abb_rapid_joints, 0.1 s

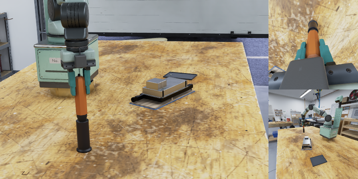R joints 53 54 -23 74 23 56 -21, 238 -578 196, 1 -1 -100, -86 -50 0, 32. Camera 637 -1728 570, -19 94 -30, 98 19 -2
MoveAbsJ [53.5,53.7,-23.4,74.2,23.0,55.9,-21.2], vmax, fine, tool0;
g_MoveTo 32.3;

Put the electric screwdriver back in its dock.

MoveAbsJ [53.5,53.6,-23.5,73.7,22.8,57.1,-21.0], vmax, fine, tool0;
g_MoveTo 0.0;
